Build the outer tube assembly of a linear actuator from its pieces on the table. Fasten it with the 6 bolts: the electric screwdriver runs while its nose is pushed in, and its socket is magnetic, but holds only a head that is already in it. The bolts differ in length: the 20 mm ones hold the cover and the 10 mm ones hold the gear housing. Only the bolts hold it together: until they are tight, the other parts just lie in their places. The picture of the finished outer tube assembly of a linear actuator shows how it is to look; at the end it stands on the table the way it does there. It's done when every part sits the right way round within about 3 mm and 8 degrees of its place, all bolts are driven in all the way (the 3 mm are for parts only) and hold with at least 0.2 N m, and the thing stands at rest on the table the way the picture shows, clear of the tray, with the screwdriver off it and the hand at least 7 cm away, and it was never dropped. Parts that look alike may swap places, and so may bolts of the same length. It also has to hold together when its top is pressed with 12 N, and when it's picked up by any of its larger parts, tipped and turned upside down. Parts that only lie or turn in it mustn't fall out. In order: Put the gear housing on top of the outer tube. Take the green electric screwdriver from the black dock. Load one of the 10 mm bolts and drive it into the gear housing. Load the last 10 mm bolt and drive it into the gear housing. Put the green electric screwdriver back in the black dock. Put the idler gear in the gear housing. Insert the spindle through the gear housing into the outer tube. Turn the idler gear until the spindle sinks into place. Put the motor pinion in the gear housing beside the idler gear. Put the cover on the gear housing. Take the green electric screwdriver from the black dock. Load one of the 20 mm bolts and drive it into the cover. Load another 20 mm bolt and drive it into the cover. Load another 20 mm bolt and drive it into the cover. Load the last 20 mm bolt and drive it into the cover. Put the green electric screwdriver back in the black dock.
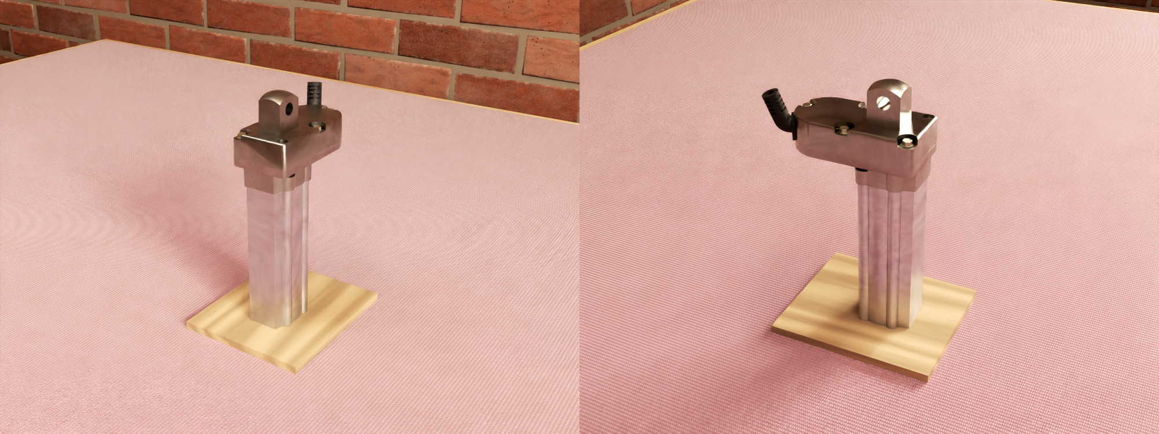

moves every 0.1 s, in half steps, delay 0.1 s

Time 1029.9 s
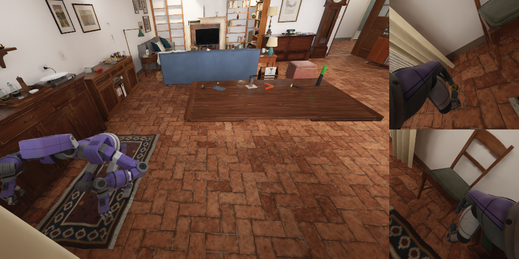C536 R198735397500600500518500402017t517525606i517569607m506544574r490540566e142712471 L340764384504600506476495597006t518468606i518437607m507456569r490459561e381742455

L450424471492532506500
L455432476494530505500e500468446
L466450481496524504500e506464462
L479468488497514504500
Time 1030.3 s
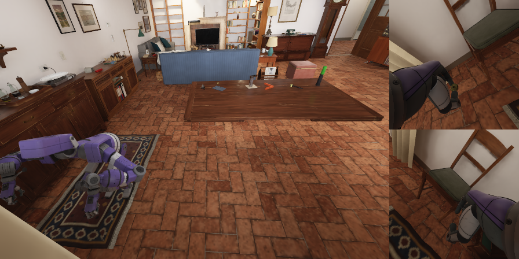C536 R198735397500600500518500402017t517525606i517569607m506544574r490540566e142712471 L328746377501600500502500600006t518468606i518437607m507456569r490459561e380736441

L490486494
L496496497499502503500
hold
hold
